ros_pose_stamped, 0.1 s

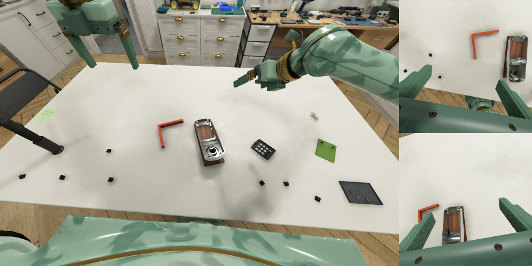R 576 -146 1023, 52 40 -75, 35 -91 -24, 110. L 499 262 1123, 0 0 -100, 0 -100 0, 110. Base. Camera 160 5 1310, 57 4 -82, 7 -100 0
right_pose: {position: {x: 0.5758, y: -0.1463, z: 1.0234}, orientation: {x: -0.927, y: -0.131, z: -0.307, w: 0.174}}
right_gripper: {position: 0.1100}
left_pose: {position: {x: 0.4990, y: 0.2625, z: 1.1235}, orientation: {x: 1.000, y: 0.001, z: 0.001, w: 0.000}}
left_gripper: {position: 0.1100}
base: {forward: 0.0000, left: 0.0000, turn_left: 0.000}

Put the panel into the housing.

right_pose: {position: {x: 0.5477, y: -0.1819, z: 0.9856}, orientation: {x: -0.953, y: -0.196, z: -0.211, w: 0.091}}
left_pose: {position: {x: 0.4982, y: 0.2625, z: 1.1234}, orientation: {x: 1.000, y: 0.001, z: 0.001, w: 0.000}}
base: {forward: 0.0000, left: 0.0003, turn_left: 0.000}
